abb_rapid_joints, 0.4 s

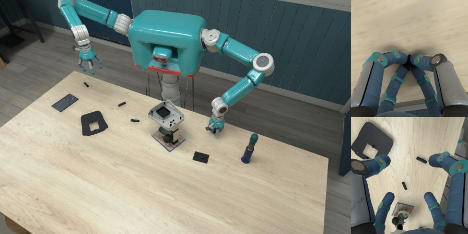R joints 132 94 -123 129 -67 77 103, 332 -348 301, 0 0 -100, -58 81 0, 71, tips 0 -42 123, 42 0 123, 0 42 123, -43 0 123. L joints 61 80 -94 115 -106 54 -17, 352 389 17, 0 0 -100, 33 -94 0, 7, tips 0 11 123, 14 0 122, 0 -10 123, -13 0 122. Torso joints 443. Base. Camera 1230 432 1079, -64 -21 -74, -29 96 -1
T_ROB_R: MoveAbsJ [132.1,94.2,-122.7,128.9,-67.3,77.4,102.8], vmax, fine, tool0;
T_ROB_R: g_MoveTo 70.9;
T_ROB_R: Set_thumb [0.0,-42.2,123.1];
T_ROB_R: Set_index [42.2,0.0,123.2];
T_ROB_R: Set_middle [0.0,42.2,123.0];
T_ROB_R: Set_ring [-43.2,0.0,123.1];
T_ROB_L: MoveAbsJ [61.4,79.7,-94.3,114.7,-105.9,54.3,-17.5], vmax, fine, tool0;
T_ROB_L: g_MoveTo 7.4;
T_ROB_L: Set_thumb [0.0,10.6,122.8];
T_ROB_L: Set_index [13.5,0.0,121.6];
T_ROB_L: Set_middle [0.0,-10.2,123.5];
T_ROB_L: Set_ring [-13.0,0.0,121.6];
Set_torso [442.8];
Set_base [0.0,0.0,0.0];

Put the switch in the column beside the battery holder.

T_ROB_R: MoveAbsJ [131.8,94.1,-122.9,129.0,-67.7,76.9,102.8], vmax, fine, tool0;
T_ROB_R: g_MoveTo 71.4;
T_ROB_R: Set_thumb [0.0,-43.1,123.1];
T_ROB_R: Set_index [42.9,0.0,123.2];
T_ROB_R: Set_middle [0.0,42.5,123.0];
T_ROB_R: Set_ring [-43.4,0.0,123.1];
T_ROB_L: MoveAbsJ [65.0,82.2,-94.0,118.1,-103.6,56.9,-17.8], vmax, fine, tool0;
T_ROB_L: g_MoveTo 0.0;
T_ROB_L: Set_thumb [0.0,-0.5,116.7];
T_ROB_L: Set_index [7.5,-1.0,118.9];
T_ROB_L: Set_middle [0.0,8.8,110.5];
T_ROB_L: Set_ring [-6.6,-1.0,119.2];
Set_torso [445.5];
